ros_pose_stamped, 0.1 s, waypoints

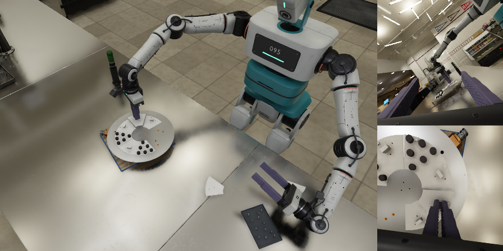R 598 -394 66, 0 0 -100, -23 -97 0, 7. L 510 226 158, 0 -97 26, -87 -13 -48, 100. Base. Camera 1085 381 1025, -49 -44 -76, -68 73 1
right_pose: {position: {x: 0.5982, y: -0.3943, z: 0.0663}, orientation: {x: -0.993, y: 0.115, z: -0.001, w: 0.002}}
right_gripper: {position: 0.0068}
left_pose: {position: {x: 0.5104, y: 0.2263, z: 0.1577}, orientation: {x: 0.306, y: -0.527, z: 0.687, w: 0.396}}
left_gripper: {position: 0.1001}
base: {forward: 0.0000, left: 0.0000, turn_left: 0.000}

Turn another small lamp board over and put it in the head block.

right_pose: {position: {x: 0.5982, y: -0.3943, z: 0.0623}, orientation: {x: -0.993, y: 0.115, z: -0.001, w: 0.002}}
right_gripper: {position: 0.0005}
left_pose: {position: {x: 0.5104, y: 0.2262, z: 0.1569}, orientation: {x: 0.307, y: -0.529, z: 0.686, w: 0.394}}
